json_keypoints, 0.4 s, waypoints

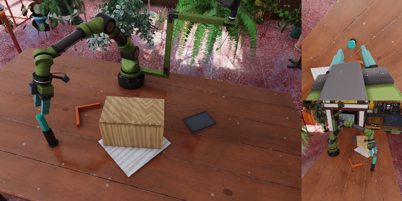R 538 -201 234, 29 -18 -94, -52 -85 0, 54. Camera 1028 377 887, -70 -17 -70, -25 97 2
{"arm": {"points": [502.7, -179.8, 346.2, 557.3, -169.3, 233.6, 518.7, -232.7, 233.4]}}

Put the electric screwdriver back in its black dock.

{"done": true}
